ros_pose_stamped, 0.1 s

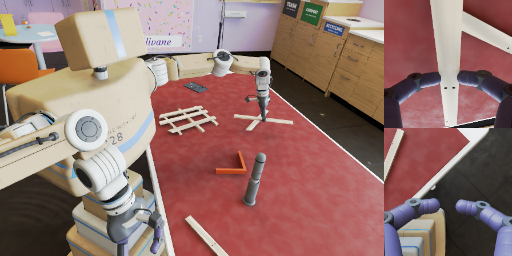R 404 -296 230, 42 0 -91, -6 -100 -3, 18, tips 0 -18 130, 0 17 131. L 439 676 73, 21 9 -97, -34 94 2, 18, tips 0 19 131, 0 -16 131. Base. Camera 583 -529 758, -35 76 -56, 89 45 6
right_pose: {position: {x: 0.4040, y: -0.2962, z: 0.2300}, orientation: {x: -0.976, y: 0.032, z: -0.215, w: 0.006}}
right_gripper: {position: 0.0182}
right_thumb: {thumb_x: 0.0000, thumb_y: -0.0178, thumb_z: 0.1299}
right_index: {index_x: 0.0000, index_y: 0.0170, index_z: 0.1305}
left_pose: {position: {x: 0.4391, y: 0.6764, z: 0.0727}, orientation: {x: -0.171, y: 0.978, z: 0.028, w: 0.113}}
left_gripper: {position: 0.0183}
left_thumb: {thumb_x: 0.0000, thumb_y: 0.0190, thumb_z: 0.1305}
left_index: {index_x: 0.0000, index_y: -0.0159, index_z: 0.1306}
base: {forward: 0.0000, left: 0.0000, turn_left: 0.000}

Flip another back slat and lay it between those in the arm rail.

right_pose: {position: {x: 0.3994, y: -0.2916, z: 0.2335}, orientation: {x: -0.976, y: 0.031, z: -0.217, w: 0.004}}
right_gripper: {position: 0.0181}
right_thumb: {thumb_x: 0.0000, thumb_y: -0.0173, thumb_z: 0.1296}
right_index: {index_x: 0.0000, index_y: 0.0177, index_z: 0.1305}
left_pose: {position: {x: 0.4352, y: 0.6812, z: 0.0718}, orientation: {x: -0.172, y: 0.978, z: 0.024, w: 0.115}}
left_gripper: {position: 0.0036}
left_thumb: {thumb_x: 0.0000, thumb_y: 0.0101, thumb_z: 0.1255}
left_index: {index_x: 0.0000, index_y: -0.0029, index_z: 0.1237}
base: {forward: -0.0237, left: 0.0290, turn_left: 0.065}
